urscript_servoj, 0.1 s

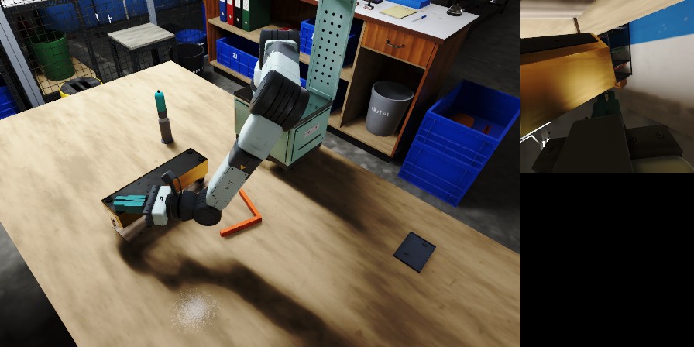R joints -43 78 -29 98 -93 61 -3, 571 -37 142, 67 -74 -1, 74 67 0, 6. Camera 754 585 790, -55 -48 -68, -69 72 4
servoj([-0.7570, 1.3542, -0.5020, 1.7184, -1.6222, 1.0610, -0.0590])
rq_move(238)

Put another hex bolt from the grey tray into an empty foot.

servoj([-0.7562, 1.3542, -0.5008, 1.7180, -1.6219, 1.0587, -0.0608])
rq_move(255)
